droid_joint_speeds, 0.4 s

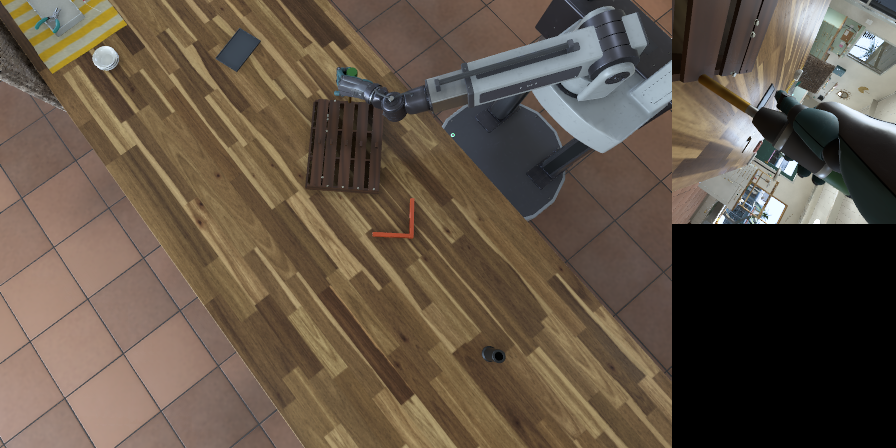R joints 29 73 83 -83 -50 13, 525 -476 162, -47 -84 -26, 88 -46 -10, 0, tips 64 97 78, 21 43 88, 5 34 82, -11 34 77, -28 41 73. Torso joints 663. Base. Camera 1005 122 1434, -11 -17 -98, -79 61 -2

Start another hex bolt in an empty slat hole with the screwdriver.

[-0.01, 0.02, -0.009, 0.02, -0.01, -0.03, 1.00, 0.000, 0.000, 0.000, 0.000, 0.000, 0.000, 0.000, 0.000, 0.000, 0.000, 0.000, 0.000, 0.000, 0.000, 0.000, 0.000, 0.000, 0.000, 0.000]
